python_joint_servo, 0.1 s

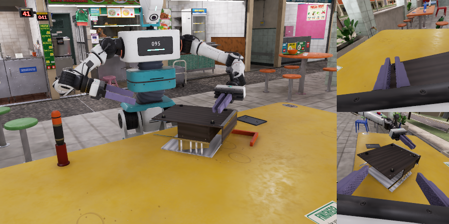R joints 24 54 -10 89 -59 80 -69, 487 -247 239, 20 91 -35, 98 -21 0, 128. L joints 66 39 -79 76 -40 20 -72, 672 54 190, 54 -79 -28, -83 -56 -1, 12. Torso joints 355. Base. Camera 1559 -531 500, -88 37 -29, 40 92 -4
right.servo_j([0.419, 0.949, -0.166, 1.557, -1.028, 1.400, -1.205])
right.gripper.move(0.128)
left.servo_j([1.148, 0.674, -1.387, 1.321, -0.699, 0.345, -1.251])
left.gripper.move(0.012)
torso.move(0.355)
base.move(0.000, 0.000, 0.000)

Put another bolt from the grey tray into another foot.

right.servo_j([0.418, 0.950, -0.166, 1.559, -1.029, 1.400, -1.204])
left.servo_j([1.309, 0.790, -1.556, 1.443, -0.825, 0.350, -1.176])
